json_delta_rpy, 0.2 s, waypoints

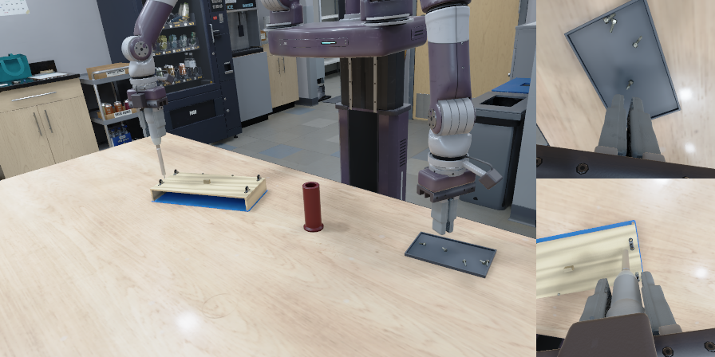R 547 -239 200, 1 1 -100, 42 -91 0, 35. L 328 490 54, -1 -1 -100, 91 -41 -1, 7. Base. Camera 1031 804 487, -59 -70 -39, -73 67 -10

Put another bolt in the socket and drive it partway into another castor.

{"right": {"position": {"x": -0.4, "y": -0.1, "z": 0.9}, "grip": 0.00}, "left": {"position": {"x": -0.2, "y": 1.9, "z": -2.6}, "rotation": {"roll": 0.3, "pitch": -0.1, "yaw": 0.3}, "grip": 0.09}, "base": {"forward": 0.0, "left": 0.1, "turn_left": 0.0}}
